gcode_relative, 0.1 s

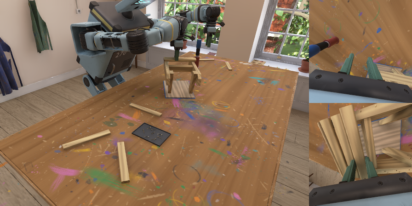R 441 98 196, -10 14 -98, 58 -79 -18, 27. L 519 399 231, 0 0 -100, 59 -81 0, 38. Base. Camera 1023 -962 563, -50 71 -50, 81 58 2

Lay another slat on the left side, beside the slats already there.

T1 G91 G1 X-0.8 Y-0.6 Z-2.0 A0.0 B0.0 C0.0 S0.2
